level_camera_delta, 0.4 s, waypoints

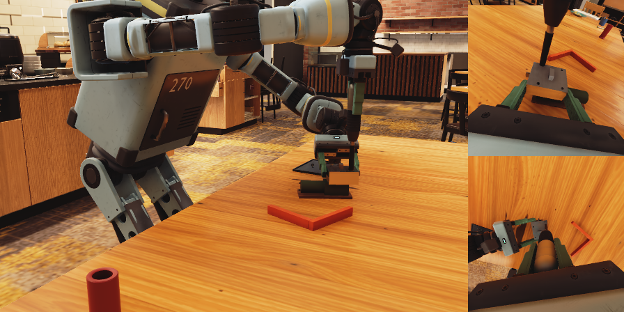R 280 149 1070, -1 100 -1, 4 -1 -100, 32. L 265 317 1120, -5 47 -88, -100 -1 6, 70. Base. Camera 369, 0 24 97, 100 1 0

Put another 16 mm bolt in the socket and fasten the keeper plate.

R500505500500500500468 L500499500500500500490 B500500500
